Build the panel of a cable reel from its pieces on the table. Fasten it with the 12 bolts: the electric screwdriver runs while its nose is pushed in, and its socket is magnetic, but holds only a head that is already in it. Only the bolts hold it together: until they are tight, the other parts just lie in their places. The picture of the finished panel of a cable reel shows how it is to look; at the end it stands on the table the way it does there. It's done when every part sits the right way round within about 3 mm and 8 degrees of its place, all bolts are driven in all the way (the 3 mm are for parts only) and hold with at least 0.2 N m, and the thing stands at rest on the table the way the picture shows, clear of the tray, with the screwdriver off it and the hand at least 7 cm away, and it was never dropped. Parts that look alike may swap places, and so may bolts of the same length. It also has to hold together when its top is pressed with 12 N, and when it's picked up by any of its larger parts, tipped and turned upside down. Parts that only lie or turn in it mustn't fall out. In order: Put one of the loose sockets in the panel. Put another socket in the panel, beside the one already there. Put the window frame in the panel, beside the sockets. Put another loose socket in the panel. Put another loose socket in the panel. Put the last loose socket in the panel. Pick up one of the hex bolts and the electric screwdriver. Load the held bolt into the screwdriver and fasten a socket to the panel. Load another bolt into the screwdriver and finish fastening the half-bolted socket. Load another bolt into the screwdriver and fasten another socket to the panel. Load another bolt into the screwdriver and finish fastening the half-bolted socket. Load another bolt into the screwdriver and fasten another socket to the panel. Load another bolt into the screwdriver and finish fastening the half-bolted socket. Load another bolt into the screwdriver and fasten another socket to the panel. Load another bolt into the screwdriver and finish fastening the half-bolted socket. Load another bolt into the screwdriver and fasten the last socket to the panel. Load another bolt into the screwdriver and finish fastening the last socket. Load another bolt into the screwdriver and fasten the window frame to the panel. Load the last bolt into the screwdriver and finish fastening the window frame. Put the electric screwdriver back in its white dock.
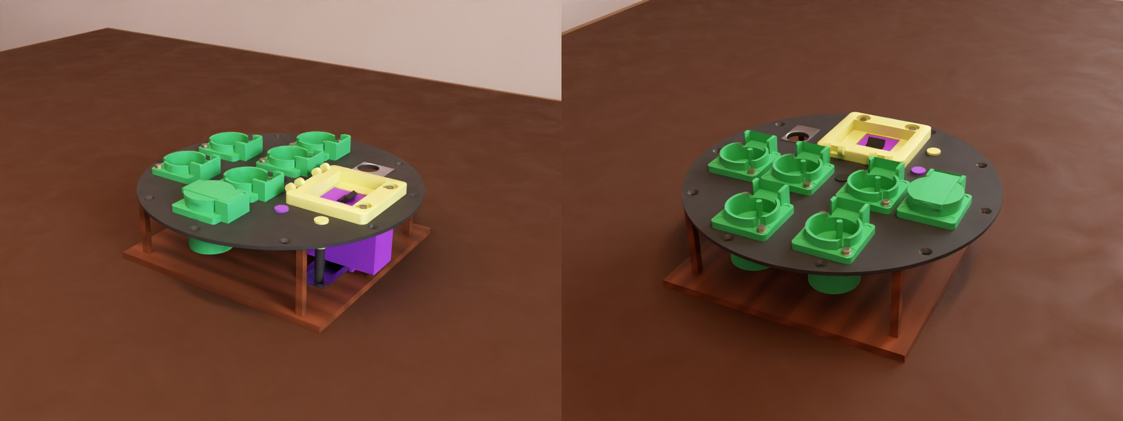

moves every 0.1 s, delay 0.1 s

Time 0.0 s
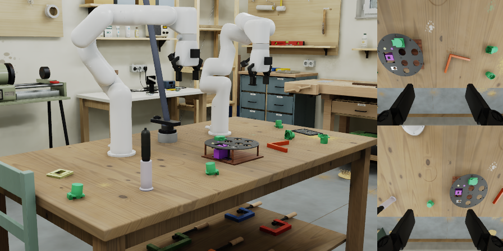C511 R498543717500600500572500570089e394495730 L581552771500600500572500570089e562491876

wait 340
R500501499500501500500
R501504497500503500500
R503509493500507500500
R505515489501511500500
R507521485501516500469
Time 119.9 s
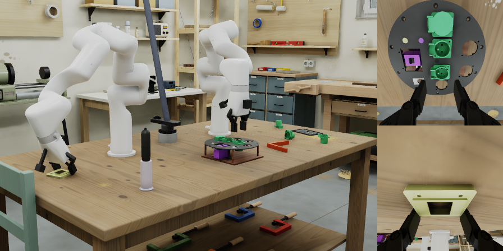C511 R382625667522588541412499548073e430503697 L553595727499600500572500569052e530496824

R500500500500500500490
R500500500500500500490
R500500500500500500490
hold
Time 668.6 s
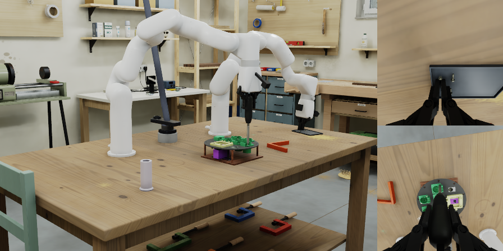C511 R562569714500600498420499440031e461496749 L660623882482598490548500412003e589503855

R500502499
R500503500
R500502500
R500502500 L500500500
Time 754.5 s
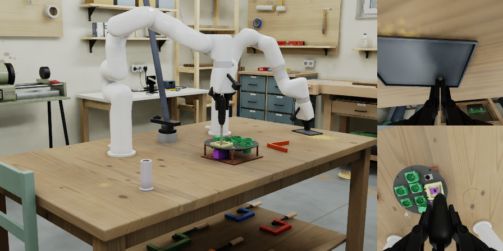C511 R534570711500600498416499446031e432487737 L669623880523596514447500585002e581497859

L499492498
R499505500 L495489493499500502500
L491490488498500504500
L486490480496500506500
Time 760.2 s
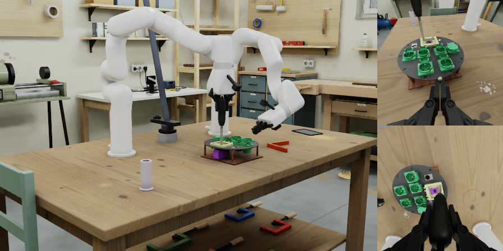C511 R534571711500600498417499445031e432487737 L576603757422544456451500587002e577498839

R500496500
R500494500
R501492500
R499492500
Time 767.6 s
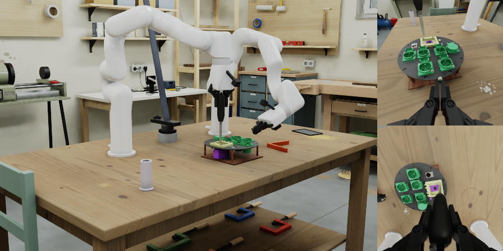C511 R533567712500600498418499443031e430487736 L576603757422544456451500587002e577498839

R504493504500498500500
R508491510500495500500
R512491516500492500500
R518491521500489500500
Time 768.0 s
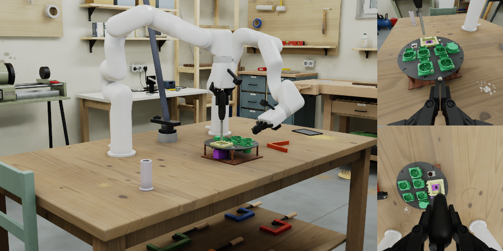C511 R535565714500600498419499441031e431487737 L576603757422544456451500587002e577498839

R523491526499487500500
R524492530499486500500
R525492531500485500500
R526493530500485500500
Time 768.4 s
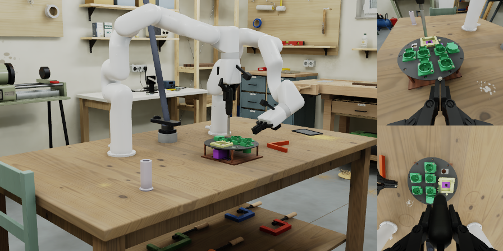C511 R544561725501600498433499426031e438488742 L576603757422544456451500587002e577498839

R527495531500485500500
R528495530500485500500
R528494530500484500500
R528494530500484500500e526513518
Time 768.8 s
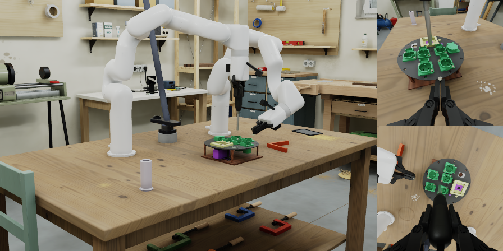C511 R554559737500600498449498414031e449491749 L576603757422544456451500587002e577498839

R526495529500486500500
R523494527500487499500
R519494523500489499500
R514496515500492500500
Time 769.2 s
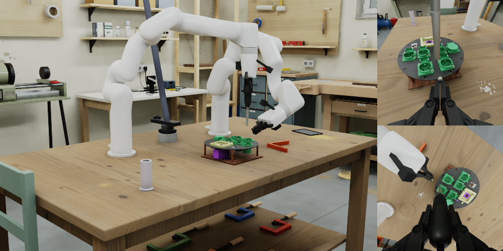C511 R566557750501600498470498405031e460497756 L576603757422544456451500587002e577498839

R509498509501495500500
R504499504
hold
hold
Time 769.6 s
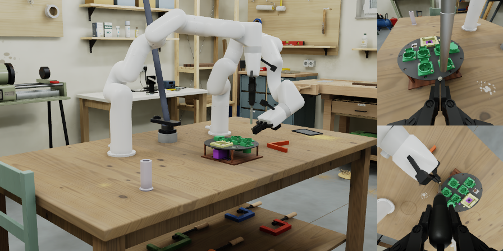C511 R571556756501600498480499402031e464499757 L576603757422544456451500587002e577498839

hold
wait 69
R501501499
R503504499
R504506499
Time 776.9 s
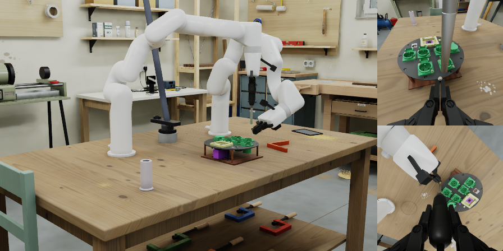C511 R571556756502600499480499402031e464499757 L576603757422544456451500587002e577498839

R505507499
R504506499
R502506499
R501502500500498500500
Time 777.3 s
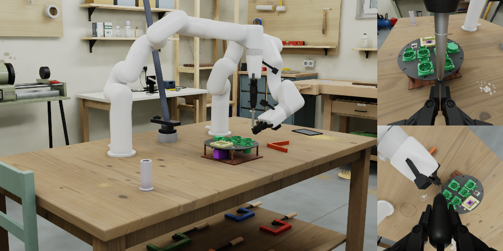C511 R573559755501600499480499402031e466501757 L576603757422544456451500587002e577498839

R500501499500495500500
hold
R500501500
R500501500499502500500
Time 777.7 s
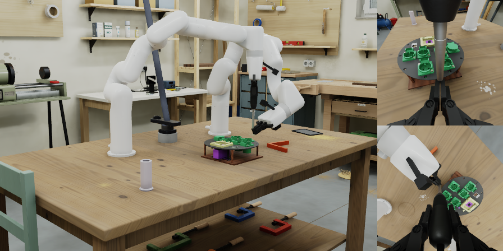C511 R573560755502600499484499401031e466501757 L576603757422544456451500587002e577498839

R500501501499506500500
R499500501500507500500
R499500501500505500500
R499500500500501500500
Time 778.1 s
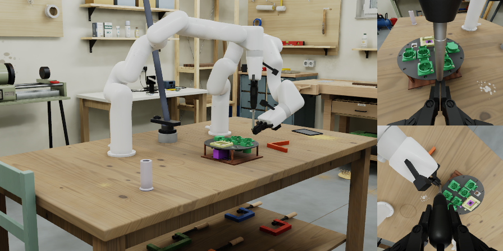C511 R573560755501600498478498403031e466501758 L576603757422544456451500587002e577498839

R499501500500497500500
R500501500500496500500
R501500500
R501500500500499500500
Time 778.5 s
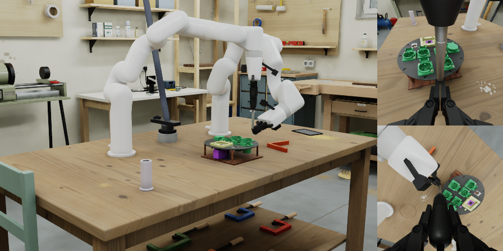C511 R573560755502600498480498402031e465500758 L576603757422544456451500587002e577498839

hold
R500500500
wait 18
L500500500500500500514
L500500500500500500503
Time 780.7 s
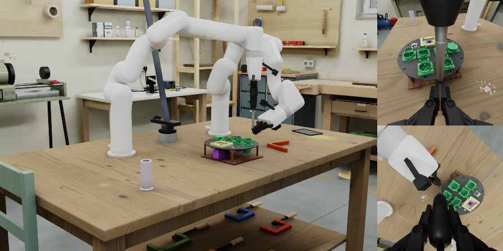C511 R573560755501600498480498402031e466501758 L576603757422544456451500587002e577498839

hold
hold
hold
hold
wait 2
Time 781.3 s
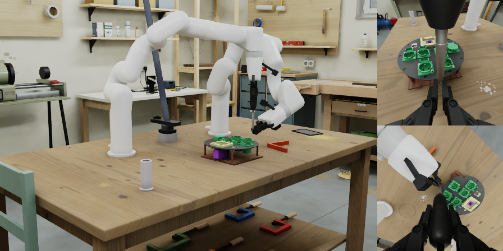C511 R573561755501600498480498402031e466501758 L576603757422544456451500587008e577498839

hold
L500499501
R499498500 L501499501
R499496499 L503498502
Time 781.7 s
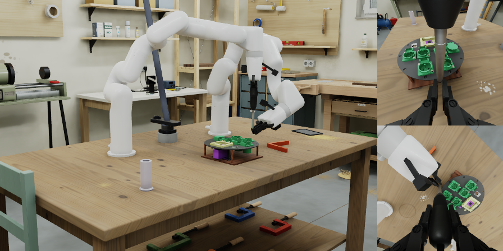C511 R573560755502600498480498402031e466501758 L576603757422544456451500587008e577498839

R498495498 L505497503
R496494497 L507496505
R493494495 L508494506
R488495491 L510491508
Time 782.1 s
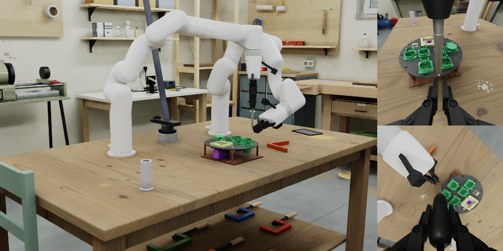C511 R572559754502600498480498402031e465500757 L579602759422544456451500587008e576497840

R482497486 L512487510
R477500481 L513484512
R472502479 L514480513
R469503476 L513478514
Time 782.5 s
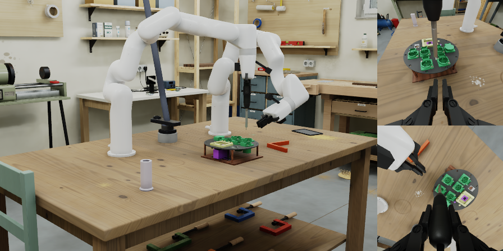C511 R563558748502600498480498402031e457495754 L584595763422544456451500587008e574496843

R467504475 L514476515
R466504475 L513476516
R464504475 L514476516
R465503474 L514476516
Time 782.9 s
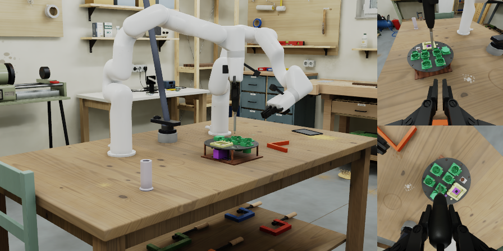C511 R549560737502600498481498402031e443489746 L590585770422544455450500587008e570493847

R466504474 L512477516
R467503476e469499478 L513477515
R468503476 L514477515
R473503479 L512481513
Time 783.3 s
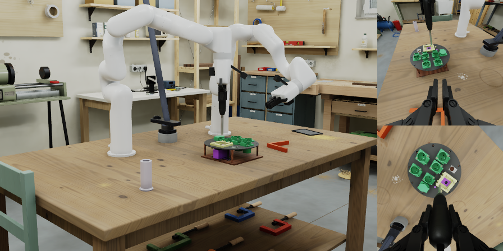C511 R534562726502600498481499402031e429487737 L596575776422544455450500587008e566491850

R479503484 L508486510
R486501489 L506490507
R491501493 L504494504
R496500497 L501497501
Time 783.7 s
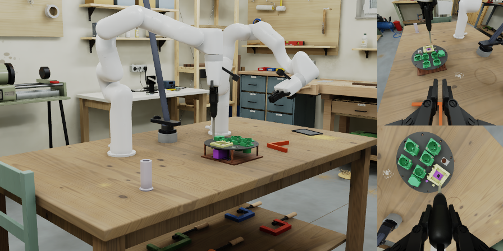C511 R526564720502600498480499402031e420488731 L599569780422544456451500587008e565491851

hold
hold
hold
hold
hold
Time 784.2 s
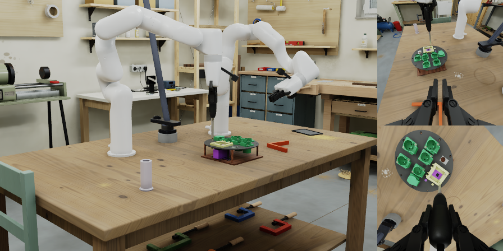C511 R525564720501600498480498402031e419488731 L599569781422544456451500587008e565491851

hold
hold
hold
hold
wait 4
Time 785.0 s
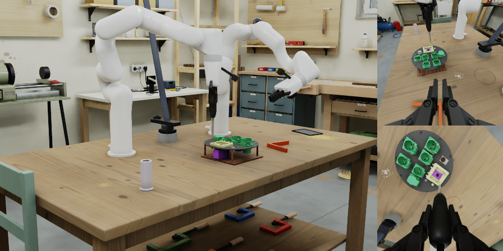C511 R525564720501600498480498402031e419488731 L599569781422544456451500587008e566491851

hold
hold
hold
hold
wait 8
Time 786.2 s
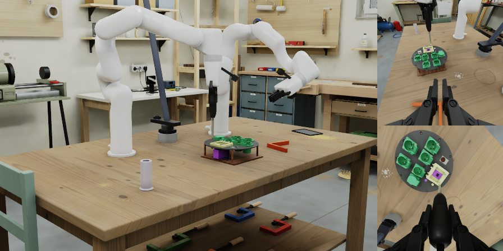C511 R525564720501600498480498402031e419488731 L599569781422544456451500587008e566491851

hold
hold
hold
hold
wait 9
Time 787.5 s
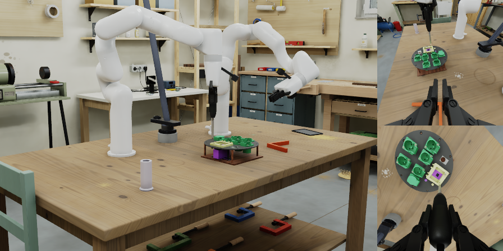C511 R525564720501600498480498402031e419488731 L599569781422544456451500587008e566491851

hold
hold
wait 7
R501501500
R502505500
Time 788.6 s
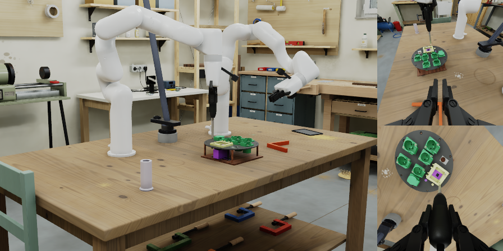C511 R525564720502600498480498402031e419488731 L599569781422544456451500587008e566491851

R502508500
R502507499
R501506499
R500505500
